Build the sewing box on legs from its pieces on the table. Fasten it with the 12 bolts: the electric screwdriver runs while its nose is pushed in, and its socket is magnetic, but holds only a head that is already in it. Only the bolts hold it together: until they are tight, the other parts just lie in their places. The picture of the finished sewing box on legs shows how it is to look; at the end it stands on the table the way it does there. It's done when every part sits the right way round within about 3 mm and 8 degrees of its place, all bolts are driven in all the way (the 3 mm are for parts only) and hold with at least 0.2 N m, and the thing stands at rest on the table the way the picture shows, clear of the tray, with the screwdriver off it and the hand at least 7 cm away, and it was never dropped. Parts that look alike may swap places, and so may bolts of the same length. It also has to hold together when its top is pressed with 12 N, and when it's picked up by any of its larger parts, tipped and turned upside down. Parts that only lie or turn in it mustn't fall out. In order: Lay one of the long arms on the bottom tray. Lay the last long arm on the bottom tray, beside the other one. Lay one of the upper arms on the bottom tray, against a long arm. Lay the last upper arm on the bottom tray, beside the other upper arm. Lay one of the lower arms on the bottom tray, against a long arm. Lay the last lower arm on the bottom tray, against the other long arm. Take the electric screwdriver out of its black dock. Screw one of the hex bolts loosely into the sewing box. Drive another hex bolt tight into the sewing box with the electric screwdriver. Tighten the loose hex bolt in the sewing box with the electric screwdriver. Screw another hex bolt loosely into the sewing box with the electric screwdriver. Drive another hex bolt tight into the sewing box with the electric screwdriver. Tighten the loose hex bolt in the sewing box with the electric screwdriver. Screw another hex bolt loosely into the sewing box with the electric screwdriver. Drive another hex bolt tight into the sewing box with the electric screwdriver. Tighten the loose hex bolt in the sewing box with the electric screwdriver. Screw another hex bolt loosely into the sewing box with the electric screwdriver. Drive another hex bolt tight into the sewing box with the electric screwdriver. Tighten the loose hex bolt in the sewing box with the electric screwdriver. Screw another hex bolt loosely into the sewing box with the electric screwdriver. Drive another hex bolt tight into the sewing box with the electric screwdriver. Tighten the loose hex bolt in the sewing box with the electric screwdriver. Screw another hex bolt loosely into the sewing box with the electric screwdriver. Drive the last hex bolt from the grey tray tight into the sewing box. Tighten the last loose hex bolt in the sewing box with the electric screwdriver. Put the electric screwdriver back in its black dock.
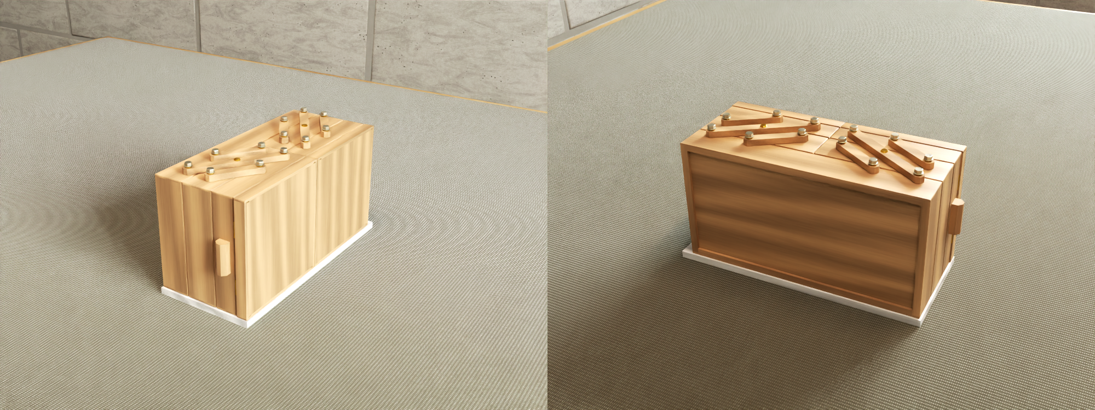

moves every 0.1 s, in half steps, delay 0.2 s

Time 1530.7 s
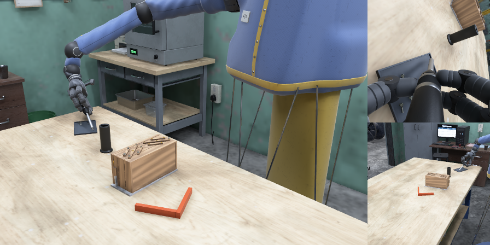C522 R390631621539551424478424438016t500476659i515518658m485511659e450532730

hold
hold
hold
Rm500494496
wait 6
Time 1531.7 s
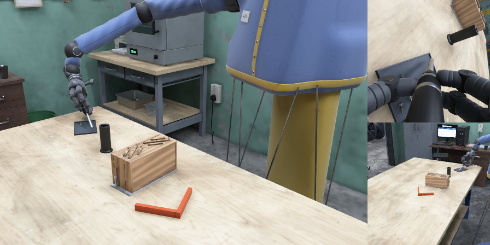C522 R390631621539551424478424438016t500476659i515518658m485511659e450532730

hold
hold
hold
hold
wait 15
